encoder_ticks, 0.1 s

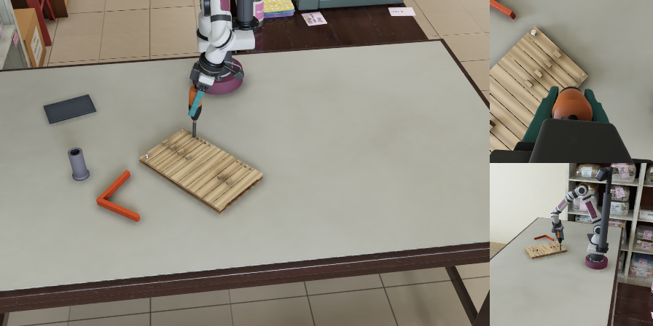R joints 1 21 120 -44 55 106, 317 -92 133, -8 -36 -93, -98 17 2, 37. Camera 1654 -99 1130, -73 8 -67, 12 99 -1
2056,2292,3411,1546,2676,3258,37

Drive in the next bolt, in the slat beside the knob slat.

1984,2331,3383,1472,2751,3337,27
